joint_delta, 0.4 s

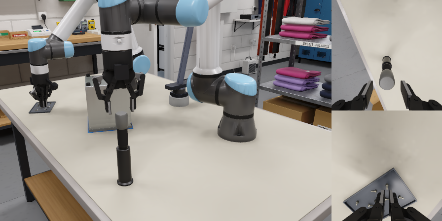R joints -3 18 120 138 96 63, 563 -335 800, 1 -9 -100, 91 41 -3, 8. L joints -16 3 103 106 90 54, 578 433 1000, 0 0 -100, -94 34 0, 55. Camera 964 1124 1275, -58 -74 -35, -79 62 0

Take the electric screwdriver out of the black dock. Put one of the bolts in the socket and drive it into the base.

R500509505515500500501 L501515535550500501500
